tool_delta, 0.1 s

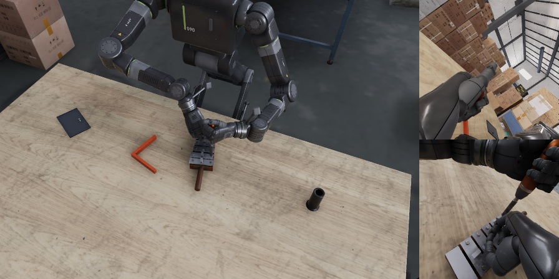R -6 1029 870, 24 97 10, 38 0 -93, 0, tips 18 40 105, 20 50 107, 7 45 64, -10 42 57, -22 41 52. L -35 858 801, -87 -16 47, 46 11 88, 0, tips 69 -94 79, 22 -33 69, 5 -29 61, -12 -28 58, -29 -50 72. Base. Camera 1083, 1 77 64, 100 -1 0

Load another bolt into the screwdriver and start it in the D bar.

R500500500t500502499i500497499m500500500r500500500l500500500 L499498501500500500500t496498500i501498495m500497498r500497496l500500499 B500500500
